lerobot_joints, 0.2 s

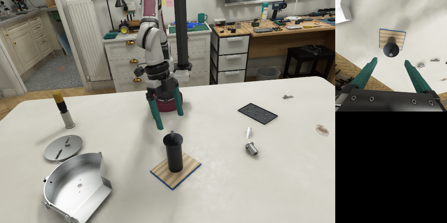R joints 1 23 93 -7 66 -69, 447 28 221, 15 15 -98, -71 71 0, 80. Camera 993 50 613, -83 -4 -56, 1 100 -9
{"j1.pos": 1.1, "j2.pos": 23.4, "j3.pos": 92.6, "j4.pos": -7.5, "j5.pos": 65.8, "j6.pos": -69.3, "grip.pos": 100}

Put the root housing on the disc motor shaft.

{"j1.pos": 1.5, "j2.pos": 23.3, "j3.pos": 91.3, "j4.pos": -8.8, "j5.pos": 67.4, "j6.pos": -68.7, "grip.pos": 100}
